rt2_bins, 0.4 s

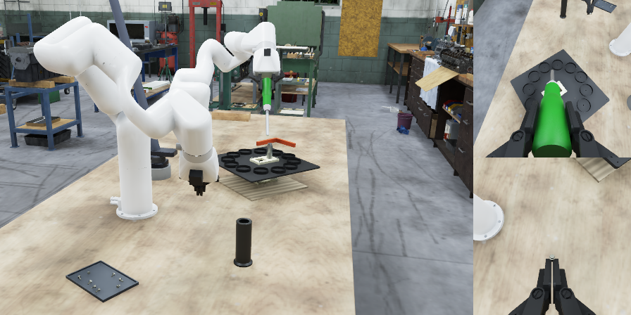R 292 -428 142, -12 54 -83, 99 15 -5, 2. L 388 119 344, 14 -67 -73, -98 -18 -2, 34. Camera 630 -1581 596, -19 94 -29, 98 21 2

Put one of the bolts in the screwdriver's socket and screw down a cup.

0 161 196 128 172 134 133 255 128 129 128 128 128 128 255
